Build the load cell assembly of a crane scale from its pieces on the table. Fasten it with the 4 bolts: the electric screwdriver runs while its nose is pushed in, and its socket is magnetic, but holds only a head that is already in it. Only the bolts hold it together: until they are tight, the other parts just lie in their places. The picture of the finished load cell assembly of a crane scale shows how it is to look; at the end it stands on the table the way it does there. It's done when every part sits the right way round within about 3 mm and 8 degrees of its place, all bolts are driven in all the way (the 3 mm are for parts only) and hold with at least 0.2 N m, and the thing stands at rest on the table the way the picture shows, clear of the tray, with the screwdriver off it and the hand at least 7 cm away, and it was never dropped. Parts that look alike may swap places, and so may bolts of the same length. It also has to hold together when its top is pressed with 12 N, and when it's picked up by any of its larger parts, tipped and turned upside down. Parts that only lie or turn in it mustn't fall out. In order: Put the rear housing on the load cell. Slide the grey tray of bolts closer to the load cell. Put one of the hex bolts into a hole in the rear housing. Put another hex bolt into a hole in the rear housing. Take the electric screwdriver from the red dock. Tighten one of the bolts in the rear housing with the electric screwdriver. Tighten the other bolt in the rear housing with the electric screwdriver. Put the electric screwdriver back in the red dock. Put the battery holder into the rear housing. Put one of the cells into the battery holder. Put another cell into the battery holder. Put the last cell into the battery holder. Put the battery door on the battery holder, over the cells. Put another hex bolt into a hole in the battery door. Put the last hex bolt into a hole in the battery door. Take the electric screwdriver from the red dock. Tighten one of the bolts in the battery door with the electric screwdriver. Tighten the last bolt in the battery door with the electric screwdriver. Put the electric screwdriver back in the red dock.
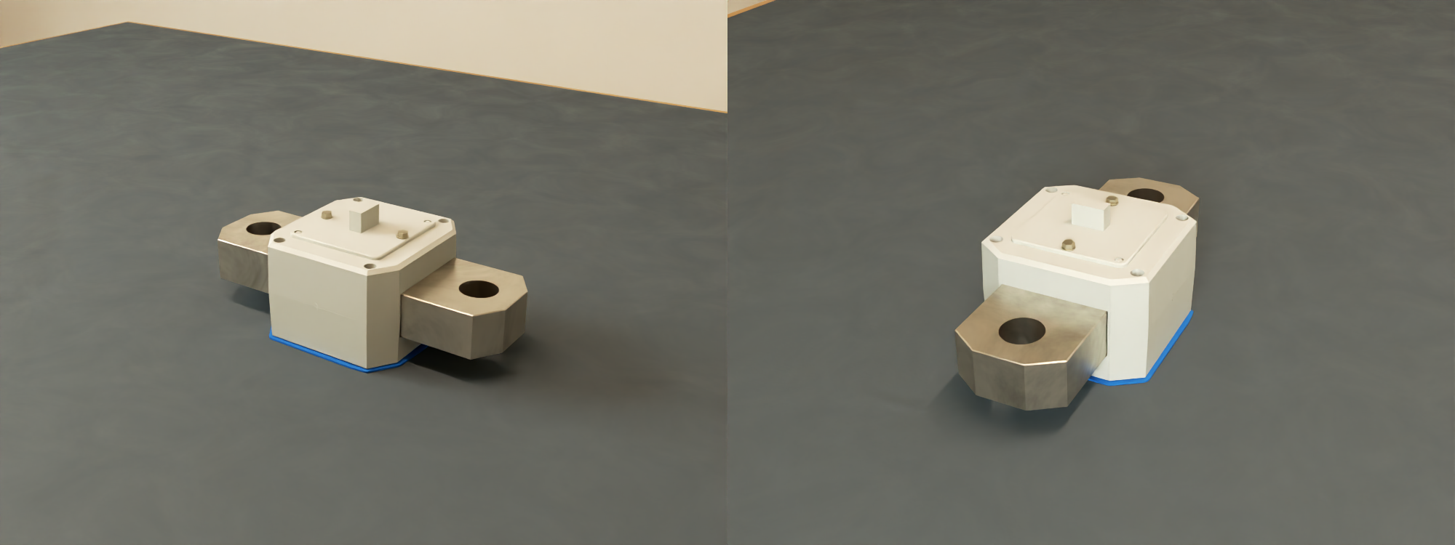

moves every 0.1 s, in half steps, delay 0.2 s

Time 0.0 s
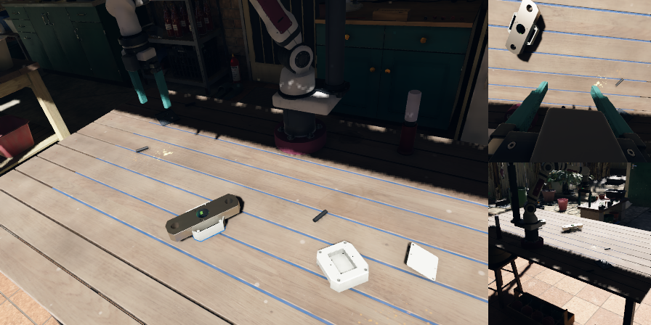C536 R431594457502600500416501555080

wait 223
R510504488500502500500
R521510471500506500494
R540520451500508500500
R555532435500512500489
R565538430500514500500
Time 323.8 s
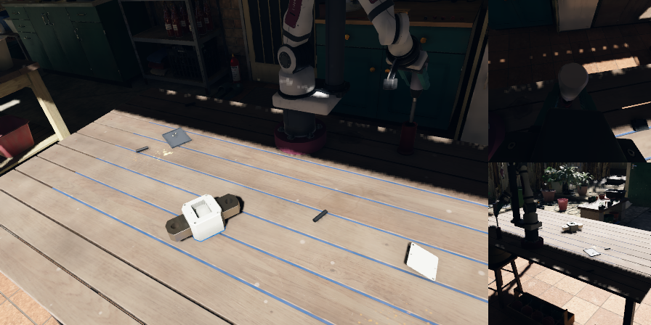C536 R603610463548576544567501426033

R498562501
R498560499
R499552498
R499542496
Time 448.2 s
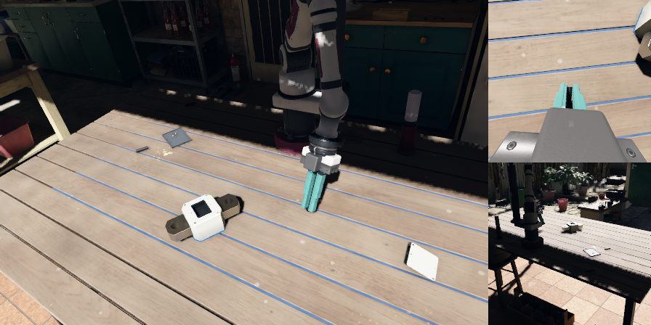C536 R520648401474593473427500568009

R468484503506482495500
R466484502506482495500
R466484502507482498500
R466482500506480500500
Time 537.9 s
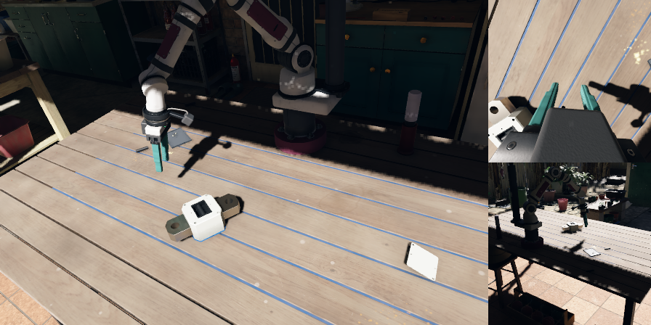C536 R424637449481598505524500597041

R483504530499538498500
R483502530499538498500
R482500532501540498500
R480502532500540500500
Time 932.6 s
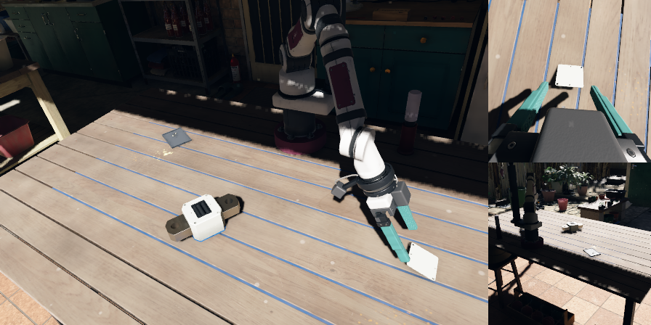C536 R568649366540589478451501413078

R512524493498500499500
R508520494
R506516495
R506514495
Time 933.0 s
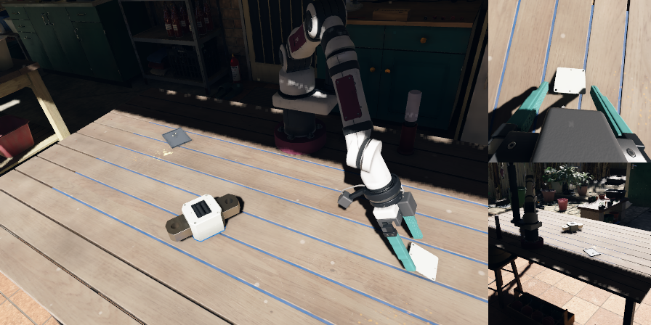C536 R570654365540589478451501413078

R505510497
R502504499
hold
hold
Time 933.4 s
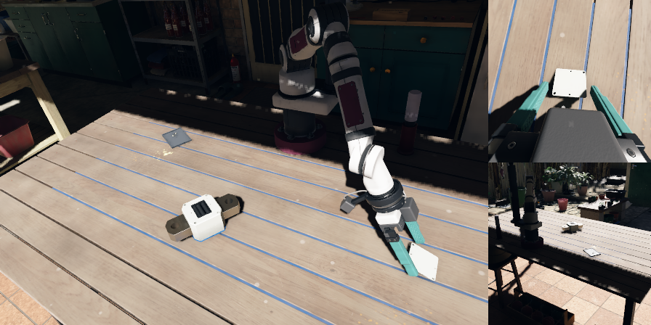C536 R571656364540589478451500413078

R500500500500500500460
R500500500500500500460
R500500500500500500460
R500500500500500500460
R500500500500500500460
R500500500500500500490
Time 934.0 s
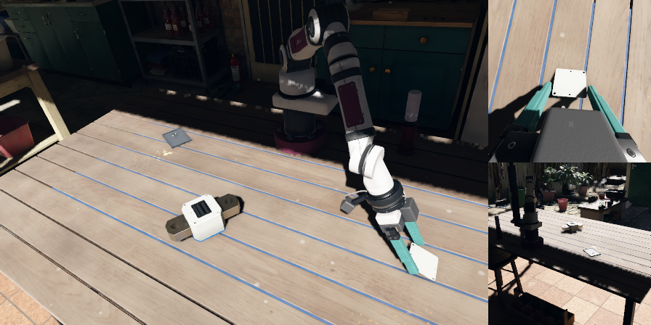C536 R571656364540589478451500413062

R501494498500500500490
R501480498500500500490
R501470498
R501470498
R502478499
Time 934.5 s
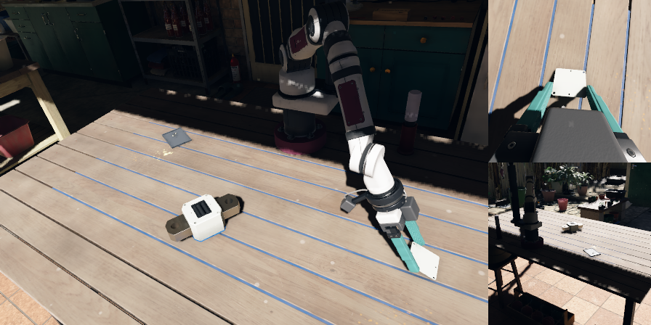C536 R571653364540589478451500413062

hold
R500498500
hold
hold
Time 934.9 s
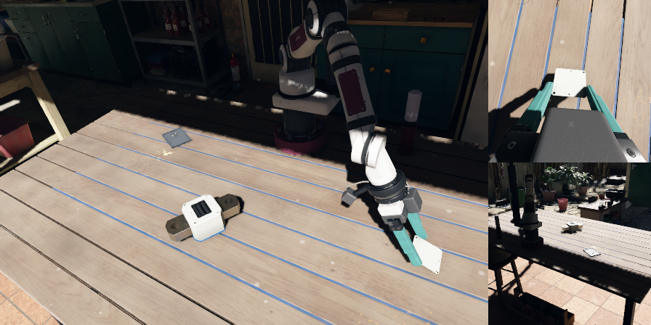C536 R572650364540589478451500413062

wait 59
R493498502501502502500
R481496509503508505500
R464496514506518508500
R449496522511526514500
R440496526514530517500
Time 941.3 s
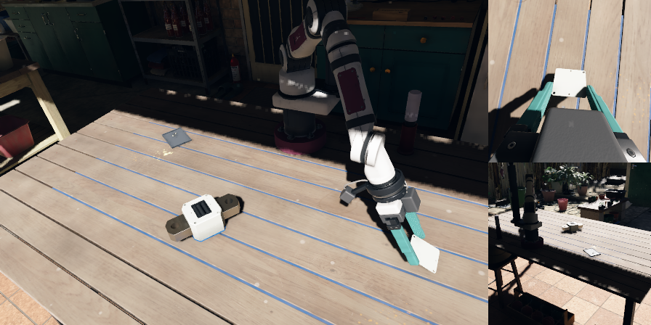C536 R569649365537590477447500415062

R435496529514532517500
R435496529514532515500
R437494529516532515500
R437492529518532516500
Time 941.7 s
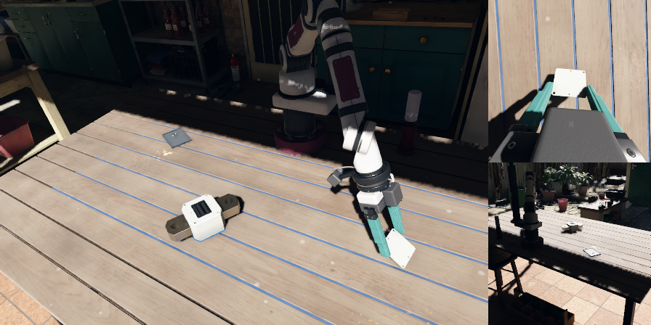C536 R557648370523595479430501428062

R438494527519532514500
R439496528519532512500
R441496528519534512500
R441496528519534512500
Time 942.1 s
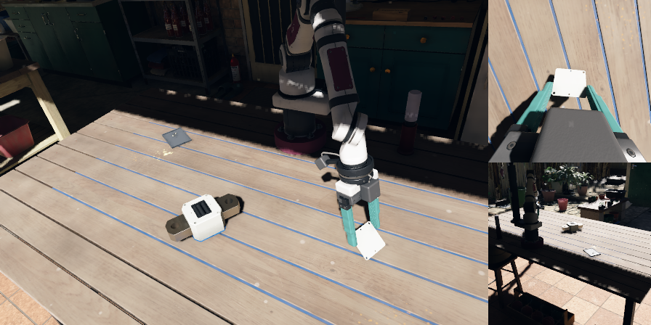C536 R544647376510599487416501446062

R443496531520532510500
R442496533521532508500
R444494533521532506500
R445494531522534504500
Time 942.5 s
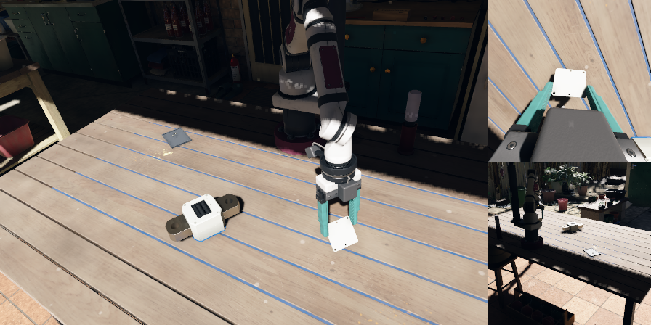C536 R532646382501600499406501467062

R445496530522534504500
R445498530522532504500
R449498531522532502500
R451498531523532501500
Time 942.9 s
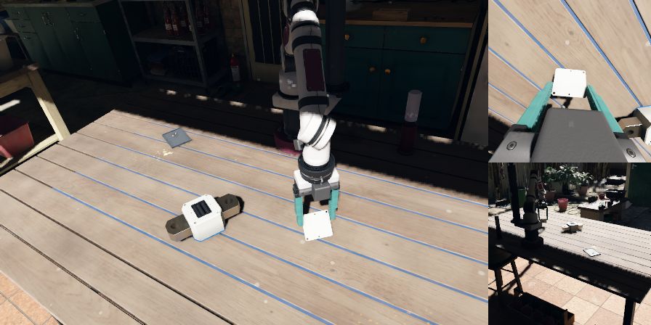C536 R521645388500599513400501491062

R453498532521532498500
R453500532521532498500
R453500530521532498500
R455500530520530496500
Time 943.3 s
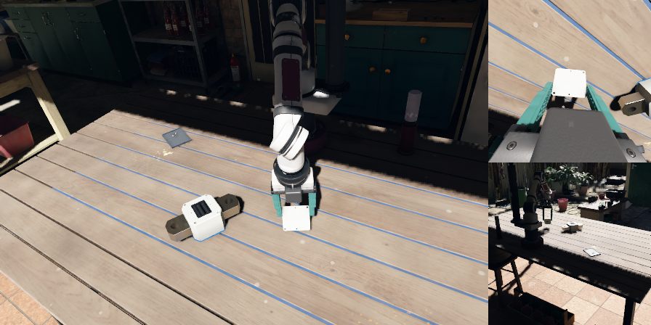C536 R511644395506596528401501515062

R457500533518530495500
R456500535519532493500
R457498531519532491500
R458498529519532491500
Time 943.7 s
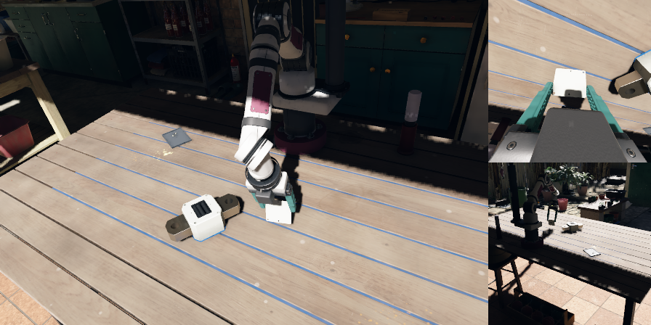C536 R501644401517591539407501537062

R460500528519532491500
R462500528518530489500
R464500529516530488500
R465500527516532488500
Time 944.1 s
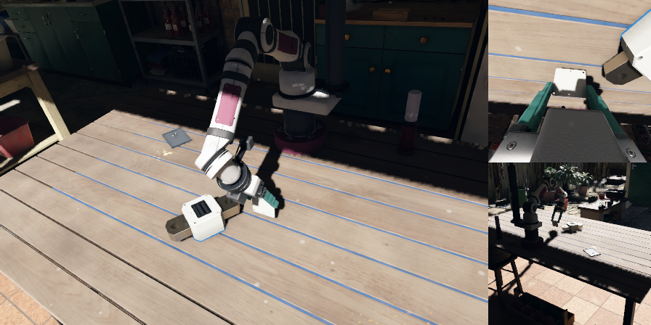C536 R493643407533583545419501558062

R465502527515532486500
R465504527513532485500
R467504526513532485500
R468508522513530485500
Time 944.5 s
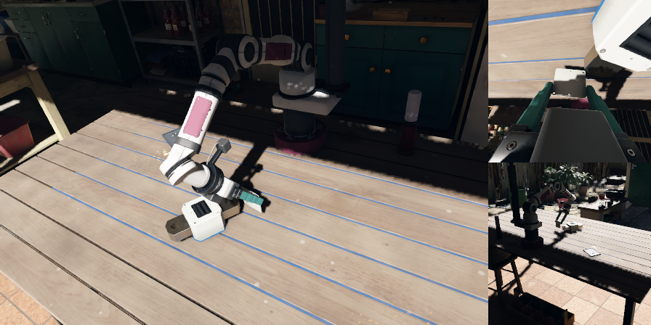C536 R485643413551574543434501575062

R471516519511526484500
R476522516508520488500
R487524509504512493500
R494520505501506498500
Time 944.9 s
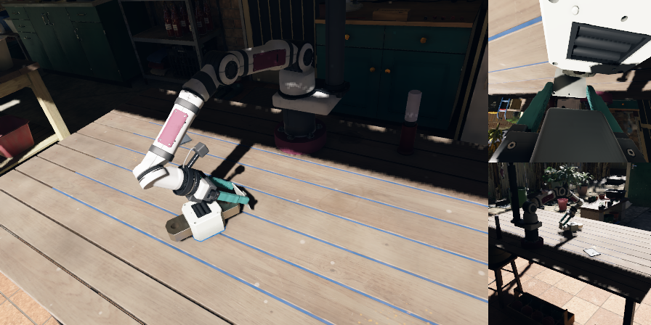C536 R479646417568564537452501588062

R498510501
hold
hold
hold
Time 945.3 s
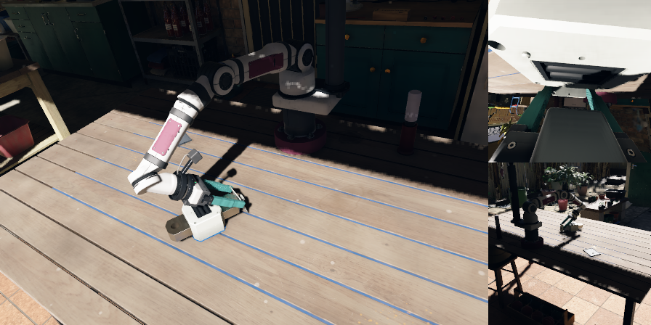C536 R477649418570562534455501590062

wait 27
R500502500
R501504502501500498500
R501506502
R501506502
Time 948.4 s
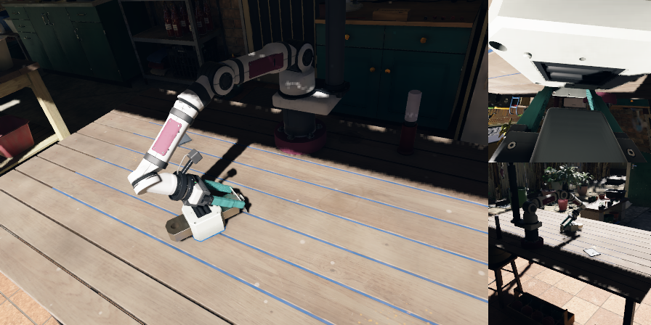C536 R478649418570562535455501589062

hold
R500502500
R501504498
R501506498
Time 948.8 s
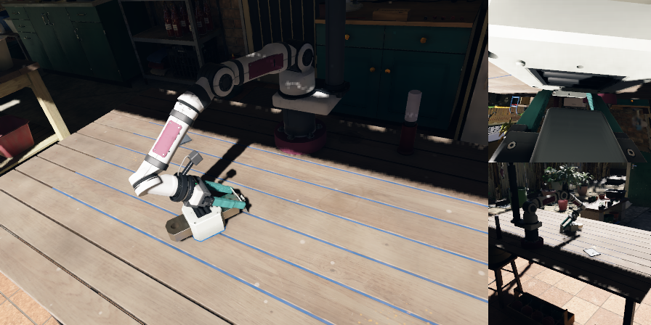C536 R478650418571562535455501589062

R500500500
hold
hold
R501500498
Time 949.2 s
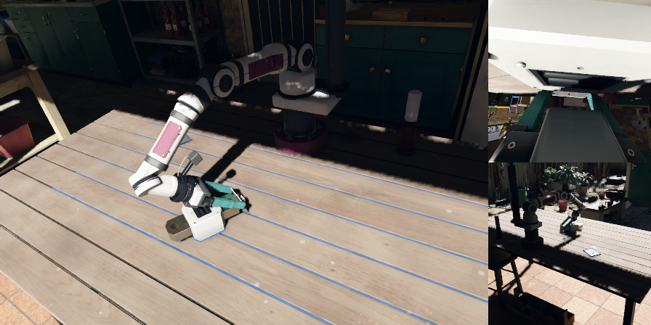C536 R478650418571562535455501589062

hold
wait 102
R500502500
R502502501500498500515
R502502501500500500513
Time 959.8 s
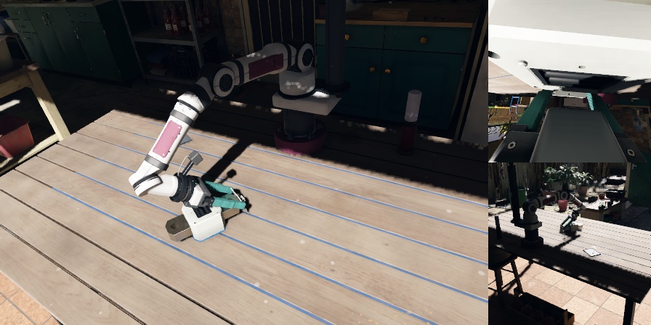C536 R478650418571562535455501589062

hold
R500502500500500500500
R497498497
R486488492
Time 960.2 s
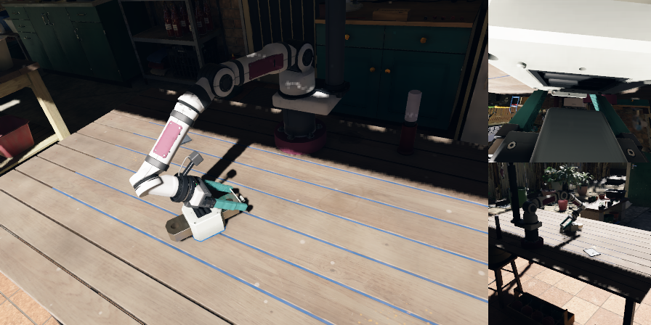C536 R478650418571562535455501589075

R474476488
R472470488
R478466491500500500503
R489464497499500504500
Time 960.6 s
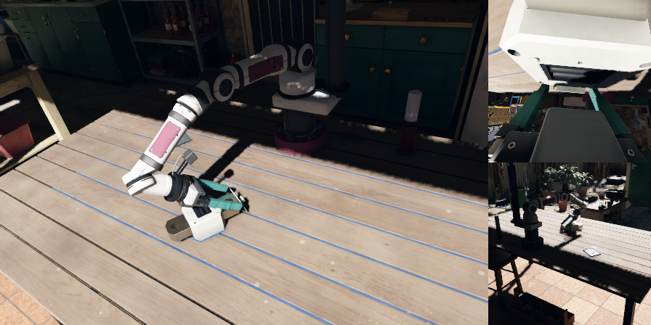C536 R474646416570562535455501589075

R499462502496500507497
R507468506495500511500
R509478505493500515492
R510486503490500518500
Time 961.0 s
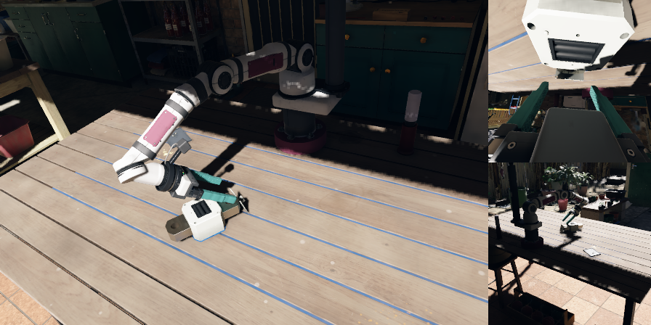C536 R473639416567566533455501589072

R511492503489500522500
R511492505489500524500
R511492505486500525495
R511492505486500527500
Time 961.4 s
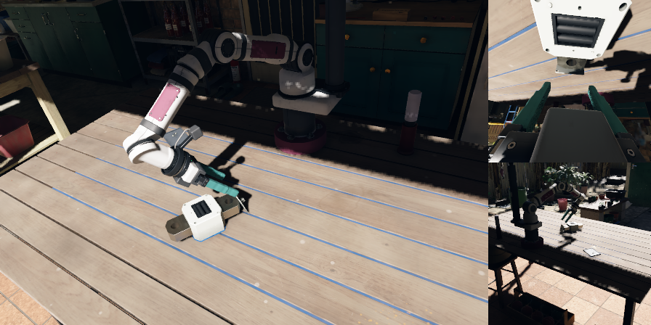C536 R475637417557578528455501589070

R510492507485500529496
R512494508484500531500
R514496508484500533497
R514496508484500533500
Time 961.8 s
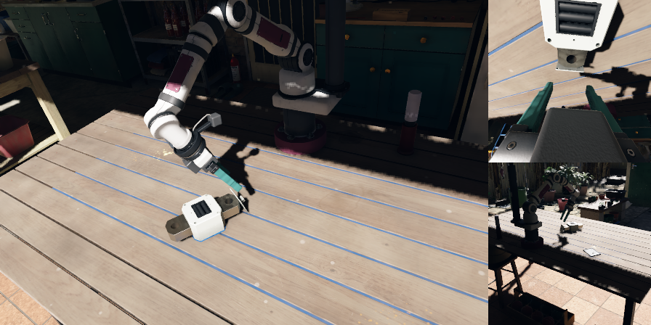C536 R478636419539590518455501589061

R514496508484498533496
R515498507483498535500
R514500508483500535497
R514502508483500535500
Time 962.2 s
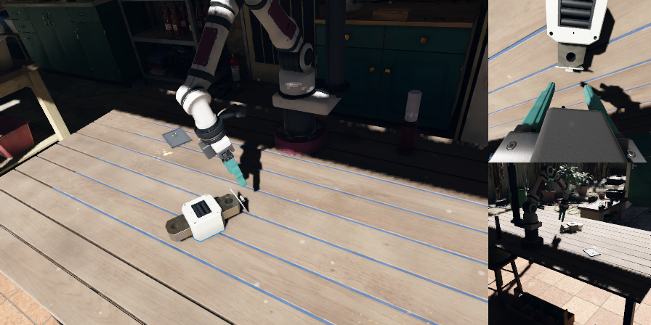C536 R481635420515599507454501589054

R514502508484500533497
R514504508484500531500
R510504507486500527500
R509504505489500524500
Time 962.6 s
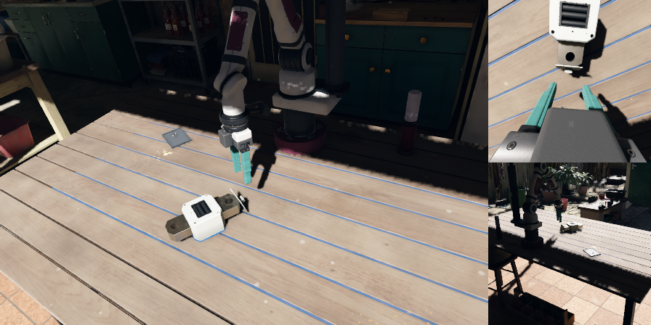C536 R484636422491599495454500589048

R508504502490500520497
R506506502491500516507
R504508499492500512500
R502512501495502509500
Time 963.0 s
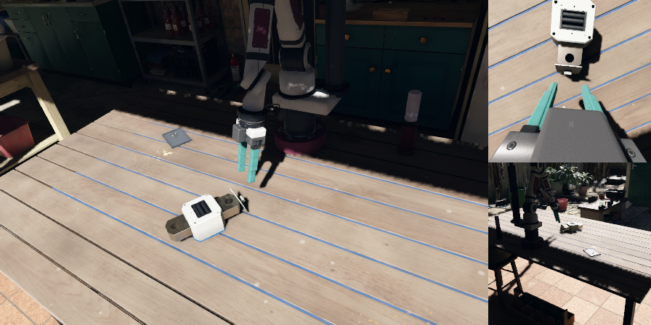C536 R485637423476596487453500588045

R500518500496502507500
R497520497
R497520497499500502500
hold
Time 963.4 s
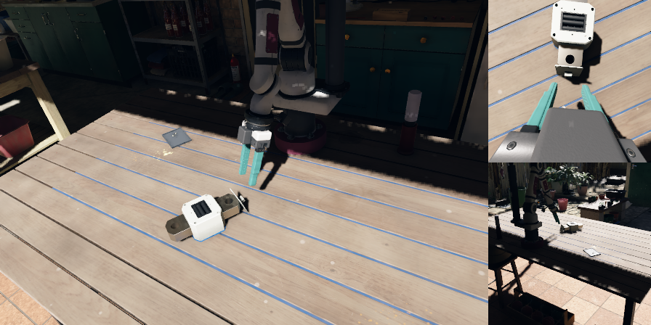C536 R485641423470594484454500589045

R498504499
hold
R500500500
hold
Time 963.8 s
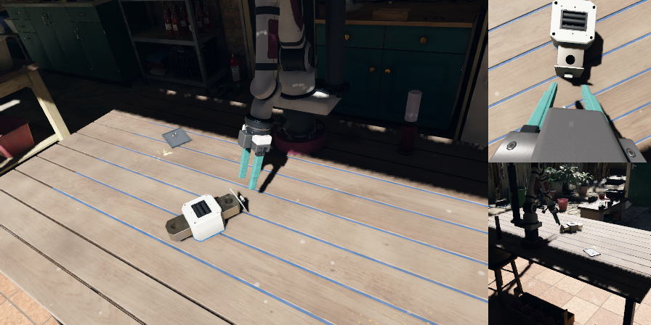C536 R485642423470594484454500589045

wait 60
R499508498501500498492
R493524494502500494500
R490534491504500493487
R490536491504500493500
R493530494502500494500
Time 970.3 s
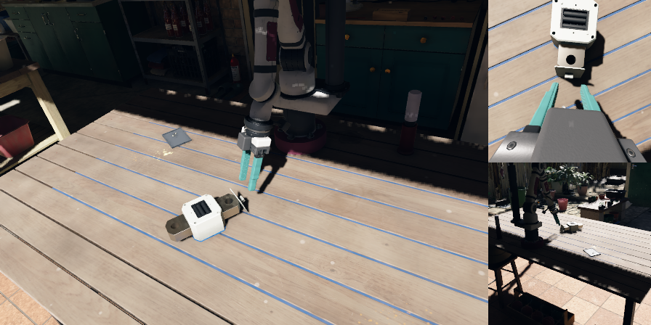C536 R484645422472595485454500589032

R495522496
R497516495500500500500
R497514497
R495514496
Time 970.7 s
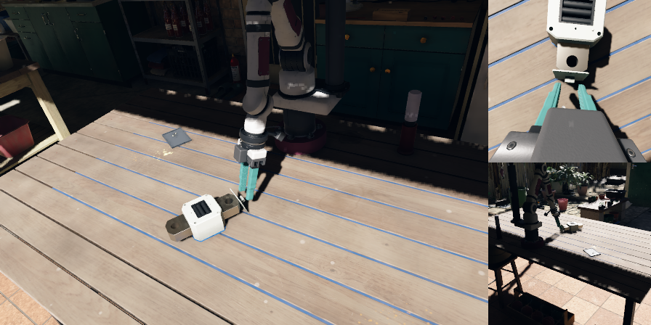C536 R483651421476596487454500589032

R494514498
R496512499
hold
hold
